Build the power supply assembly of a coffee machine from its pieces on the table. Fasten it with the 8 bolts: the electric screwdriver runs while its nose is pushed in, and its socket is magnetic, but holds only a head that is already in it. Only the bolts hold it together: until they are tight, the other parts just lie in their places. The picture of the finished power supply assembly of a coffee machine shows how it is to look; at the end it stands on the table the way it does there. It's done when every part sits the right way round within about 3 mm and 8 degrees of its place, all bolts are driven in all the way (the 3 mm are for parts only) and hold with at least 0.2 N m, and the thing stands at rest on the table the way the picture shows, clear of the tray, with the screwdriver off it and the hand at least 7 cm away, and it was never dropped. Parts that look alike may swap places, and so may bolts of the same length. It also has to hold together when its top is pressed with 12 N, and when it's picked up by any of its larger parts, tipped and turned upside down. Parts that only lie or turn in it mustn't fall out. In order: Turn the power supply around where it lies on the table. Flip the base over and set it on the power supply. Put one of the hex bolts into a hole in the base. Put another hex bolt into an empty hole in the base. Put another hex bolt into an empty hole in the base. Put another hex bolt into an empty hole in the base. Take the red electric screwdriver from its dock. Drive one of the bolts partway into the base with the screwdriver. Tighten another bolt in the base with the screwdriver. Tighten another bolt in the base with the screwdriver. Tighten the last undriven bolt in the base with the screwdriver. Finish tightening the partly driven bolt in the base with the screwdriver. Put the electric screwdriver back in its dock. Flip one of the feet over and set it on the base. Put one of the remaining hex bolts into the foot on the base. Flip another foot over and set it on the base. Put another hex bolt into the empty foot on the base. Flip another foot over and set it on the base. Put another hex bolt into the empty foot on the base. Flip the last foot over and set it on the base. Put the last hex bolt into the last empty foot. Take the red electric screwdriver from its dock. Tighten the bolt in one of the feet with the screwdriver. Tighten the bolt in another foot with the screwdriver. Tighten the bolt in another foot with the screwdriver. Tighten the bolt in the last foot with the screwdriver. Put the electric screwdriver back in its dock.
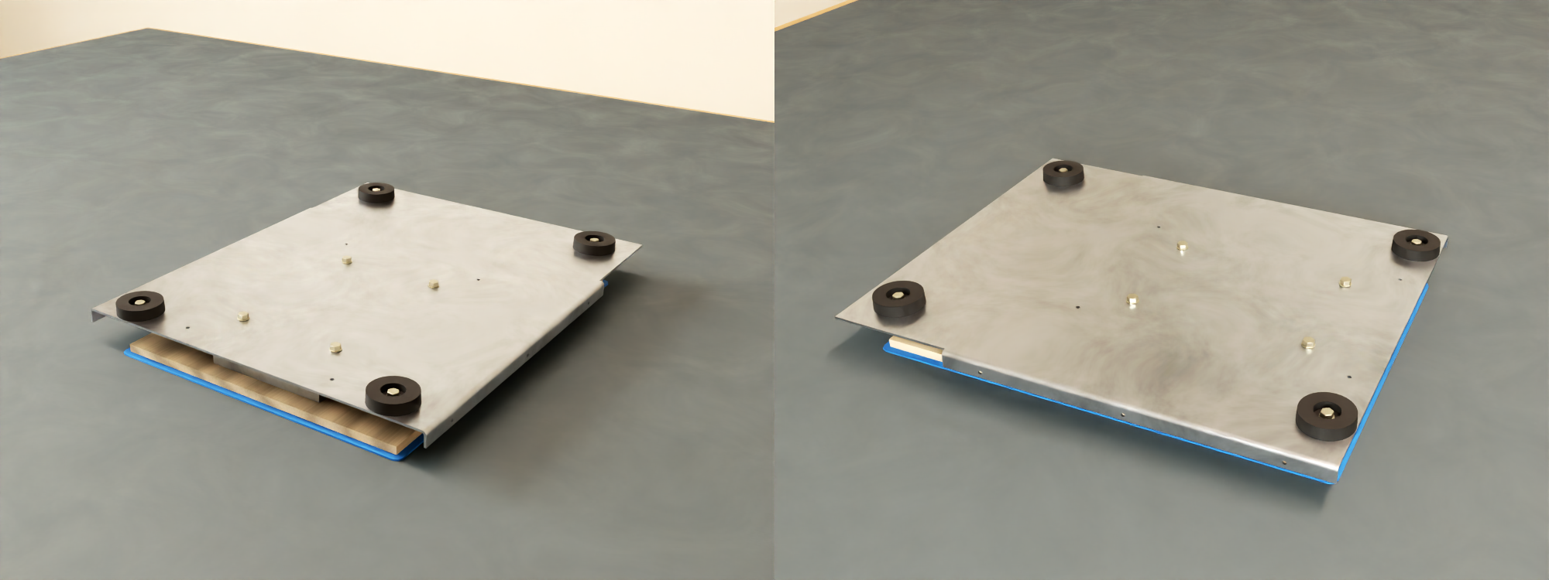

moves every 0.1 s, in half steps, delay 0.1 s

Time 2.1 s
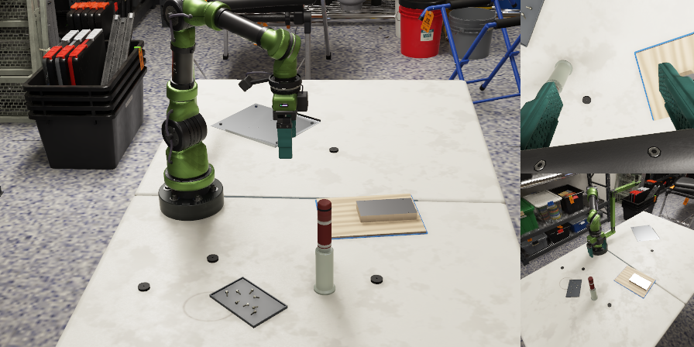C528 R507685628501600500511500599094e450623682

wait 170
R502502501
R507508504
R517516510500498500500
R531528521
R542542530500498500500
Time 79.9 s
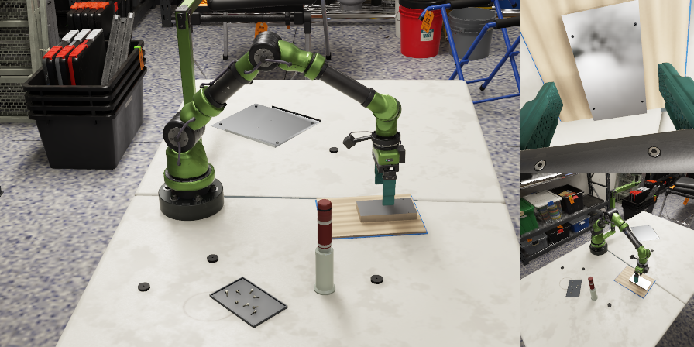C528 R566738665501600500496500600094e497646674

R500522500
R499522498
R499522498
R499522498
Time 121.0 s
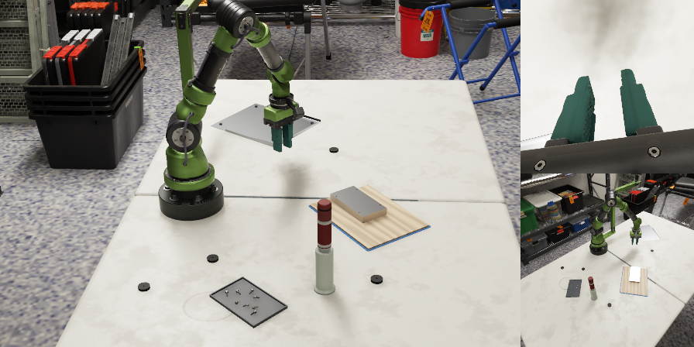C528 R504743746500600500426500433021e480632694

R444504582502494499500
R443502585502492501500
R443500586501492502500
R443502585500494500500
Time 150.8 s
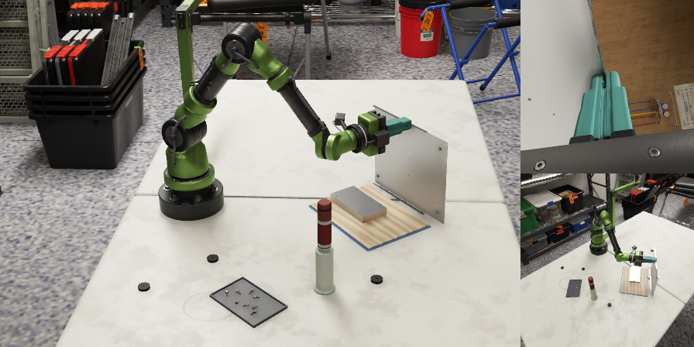C528 R581697679588498548498400500002e483638666

R475502486508500483500
R470502483510500483500
R468504482509498481500
R471504485508498483500
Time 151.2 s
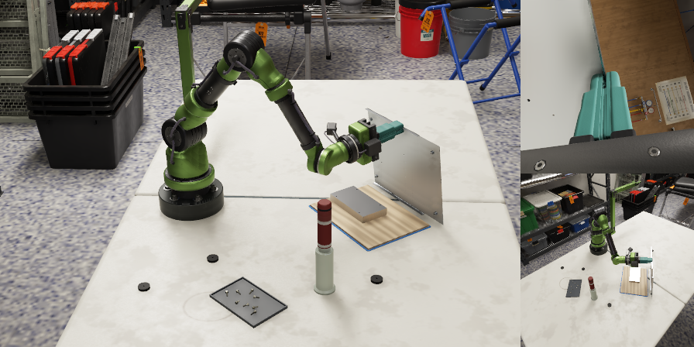C528 R575698675587484547486401493002e485641661

R480502489505500488500
R490502493502500493514
R495502497501500496507
R500500500499500498500
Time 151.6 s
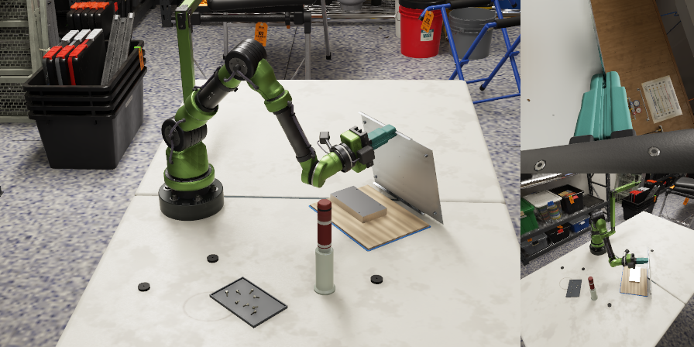C528 R571698673585476546479403489002e486644656

hold
hold
hold
R498502499499498502500
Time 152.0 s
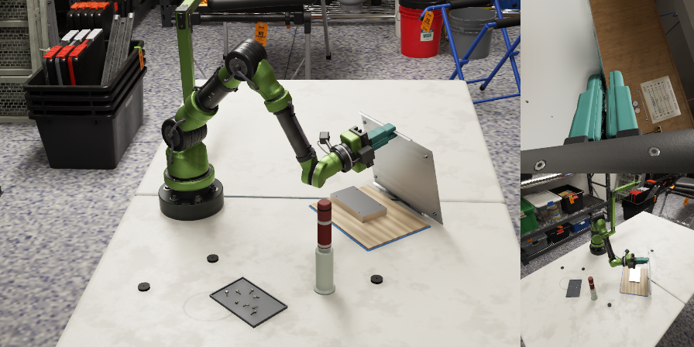C528 R571698673585476546479403489007e486644655

R490506494497498505500
R478510487496498509506
R464512481492496517500
R453518474488496524507
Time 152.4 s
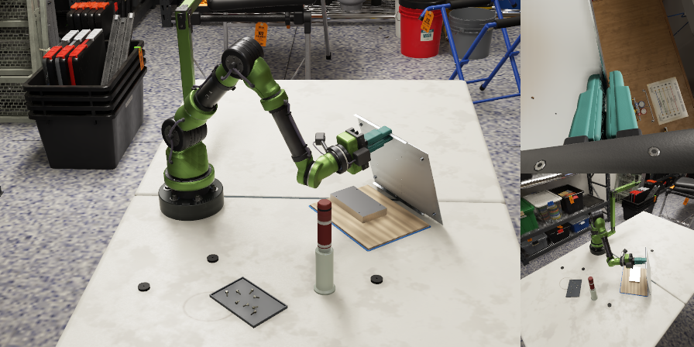C528 R568700671586482548484402491007e484643656

R448528469485498527500
R447538467483500528500
R446544469483500528500
R448548471484500525500
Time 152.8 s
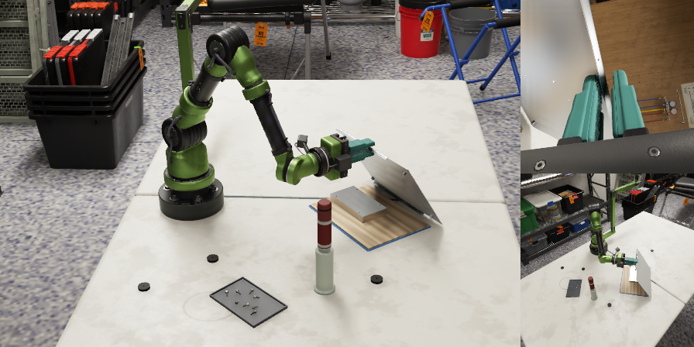C528 R556707664586506550505400503015e476637659

R452550470487500522500
R457556471489500520503
R459564472490500515500
R464568477492500515504
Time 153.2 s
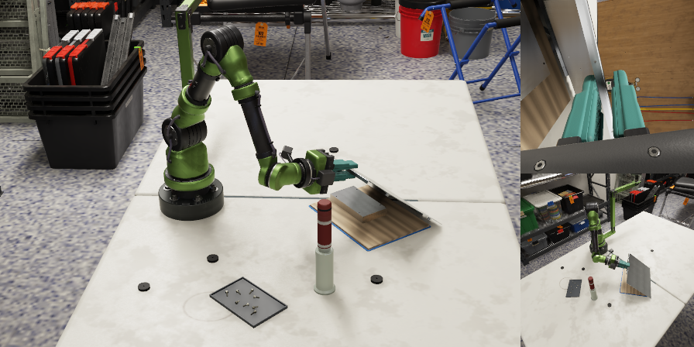C528 R545719658584525549521403512015e473635658

R470564483493500512500
R478558487494500508500
R483550490497500505500
R488542493
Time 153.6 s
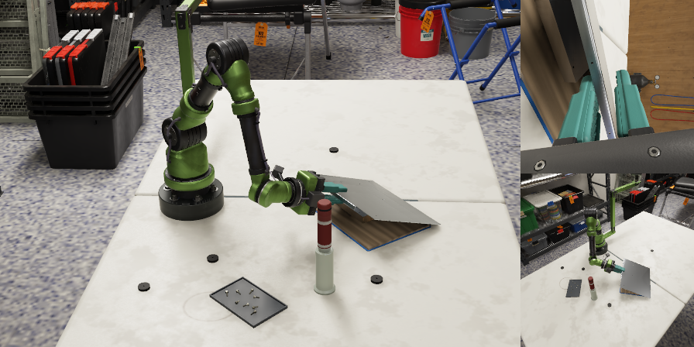C528 R539733654581534547529406517019e476640652

R490538494
R493536496
R496534499
R498530501
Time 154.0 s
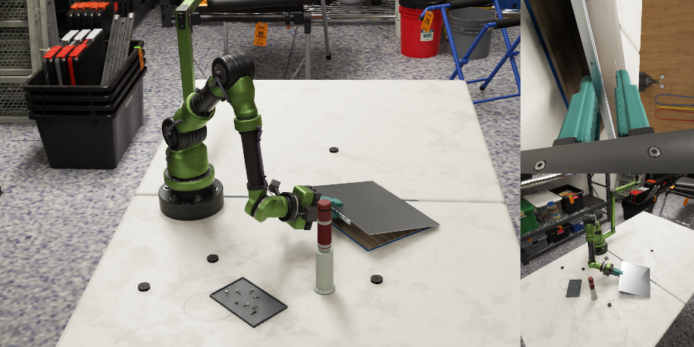C528 R537742653581534547530406517019e479646645

R498526501
R498522501
R500518500
R500514500
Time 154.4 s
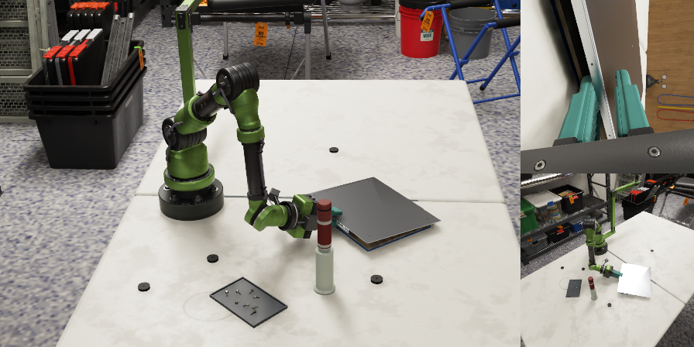C528 R536747653581534547530406517019e481651642

R499510498
R492506494
R480504487
R471502485
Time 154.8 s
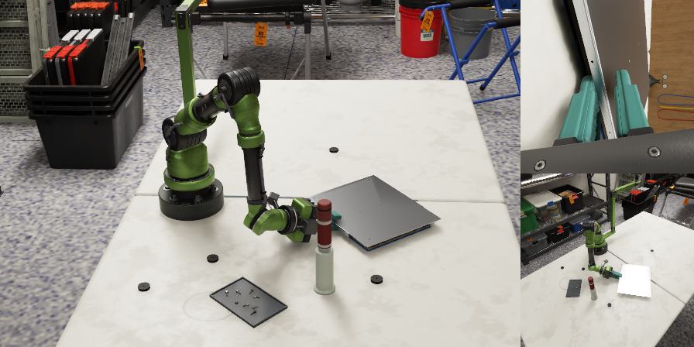C528 R535749652581534547530406517019e481653640

R473502487
R481502491
hold
hold
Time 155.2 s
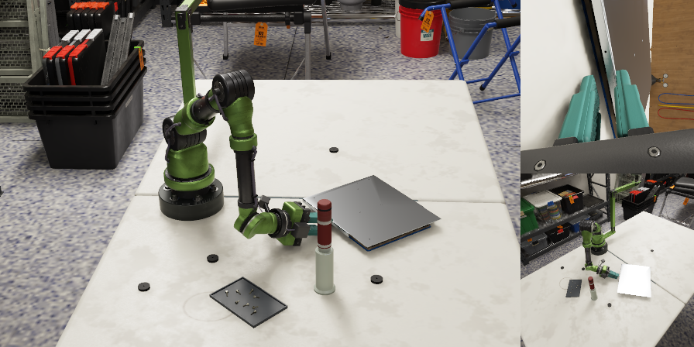C528 R530750650581534547530406517019e478654637

hold
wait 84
R499496498
R498486499
R497470497
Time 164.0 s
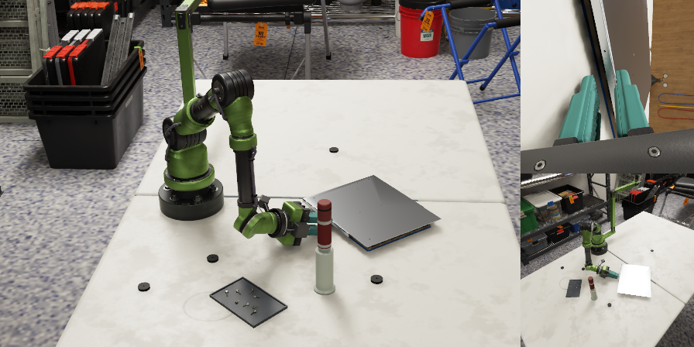C528 R530749650581534547530406517019e478653638

R496450495
R491446490496496501500
R482460480490492503500
R471476469484486502500
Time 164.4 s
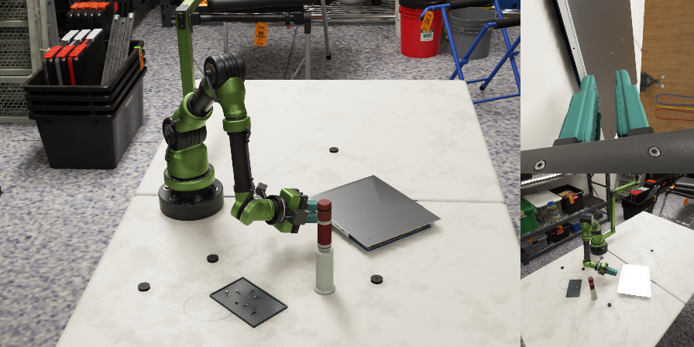C528 R528739648580536548530407520019e474645643

R462490459476482503500
R459498451472480504500
R457500450472478506500
R454500448472478506500
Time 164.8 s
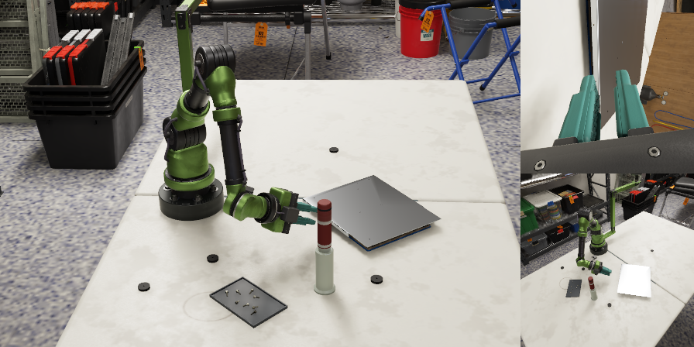C528 R518737637570549551528414543019e468641645

R454500446472478506500
R454500446472478506500e501498504
R454498448472478504500
R457498450472478504500
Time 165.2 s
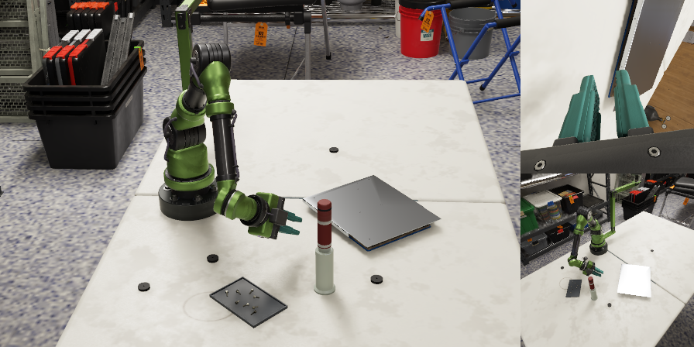C528 R509737627561561550523426563019e467640646

R458500447471478506500
R458502447471478506532
R456500446472478506500e504502499
R453498444472480506540e511504501
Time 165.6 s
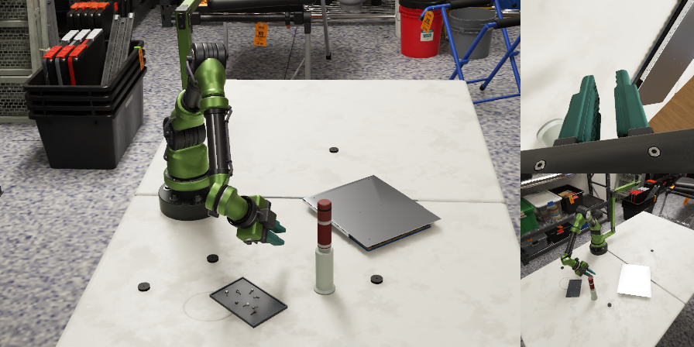C528 R499736615550574545513442581019e465640645

R454498446472480506540
R455496444472478504540
R455494444470478504540
R454496446471478506540e504500501
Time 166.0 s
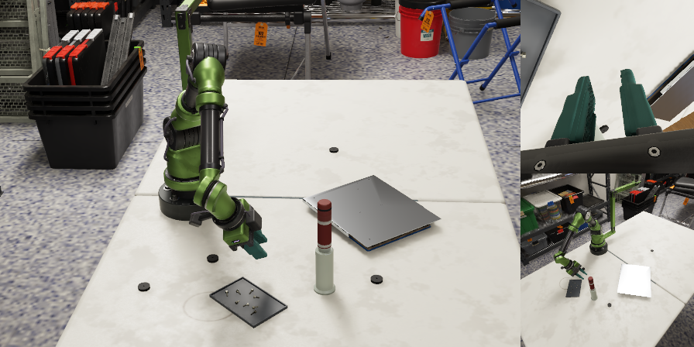C528 R489736603540585535501461592034e465640645

R453496444472478506540
R455496442472478506538
R453496443471480506500e495500497
R454498448472480506500e506504498
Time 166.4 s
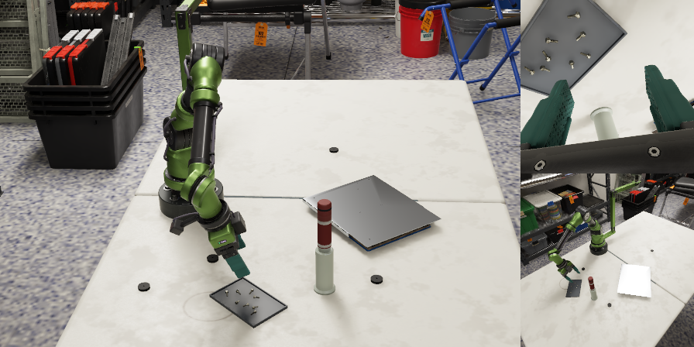C528 R478735590531593522486482597077e465640644

R459498451476482505500
R468498459480484503500
R479500470486490502500
R489500482490494501500e504502499
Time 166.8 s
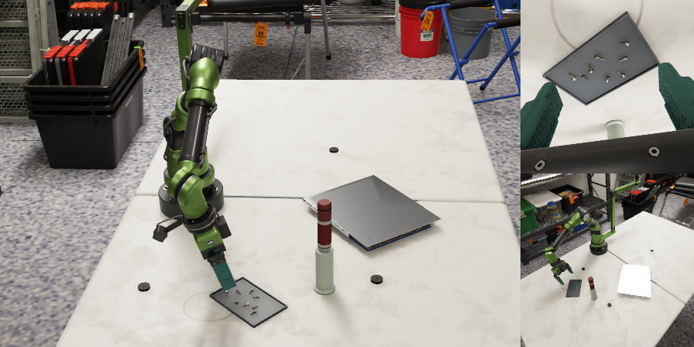C528 R470734580526596509473498596094e464641643

hold
hold
hold
hold
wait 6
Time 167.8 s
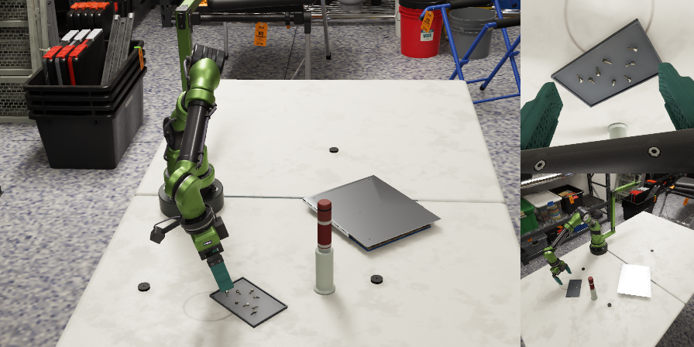C528 R469734579526596507472501596094e465641643

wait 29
R500502500501502502500
R500504500499506504500
R501504502500514506500
R499504504498522509500
R499506504497526511500
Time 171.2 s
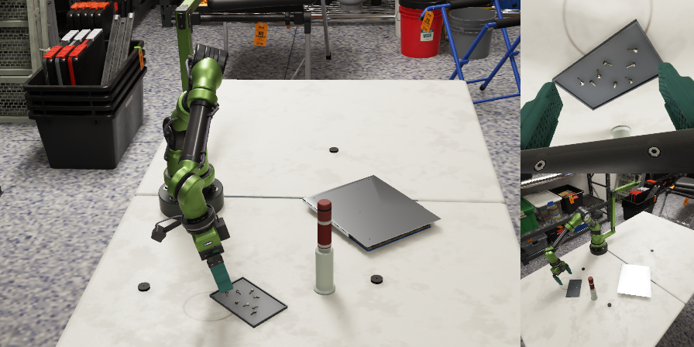C528 R469735579523597505477500597094e466641644

R499508502498530515500
R499508502499532517500
R497508505500532516500
R499506504500532516500
